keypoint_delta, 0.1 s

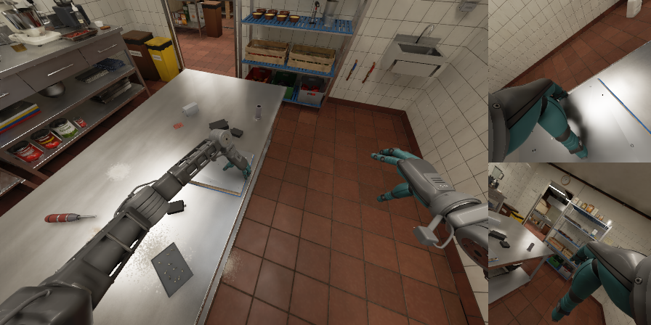R 366 373 229, 1 87 50, 0 -50 87, 96, tips 15 -12 123, 21 104 125, 4 106 126, -13 107 122. L -39 686 441, -20 98 6, -94 -21 28, 96, tips 15 12 123, 21 -107 124, 4 -103 126, -12 -105 122. Base. Head 20 53. Camera 1482, 0 80 59, 100 0 0

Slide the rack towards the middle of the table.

R499500500t500500501i500501500m500500500r500499500 L465502513503497498487499505t500500500i499522505m500504500r500508502 E500500
